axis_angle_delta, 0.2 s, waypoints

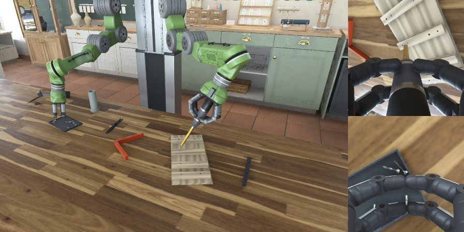R 523 -231 24, 7 -19 -98, -63 -77 10, 0, tips 18 -7 129, 18 6 129, -18 7 129, -18 -7 129. L 510 507 162, 21 -42 -88, 13 91 -40, 11, tips 19 14 130, 18 -13 130, -18 -11 130, -18 12 131. Base. Camera 1277 779 589, -80 -39 -46, -43 90 -1

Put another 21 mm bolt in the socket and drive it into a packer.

right position: -0.1 -0.1 1.1; rotation: -0.03 1.00 -0.05 0.1; thumb: 0.0 0.1 0.0; index: 0.0 -0.2 -0.1; middle: 0.0 -0.4 -0.2; ring: 0.0 0.4 -0.2
left position: 0.0 0.0 0.1; gripper: 0.0; thumb: -0.1 -0.6 -0.5; index: 0.3 1.1 -0.7; middle: 0.3 0.9 -0.4; ring: 0.3 -1.2 -0.8
base: 0.0 0.0 0.0
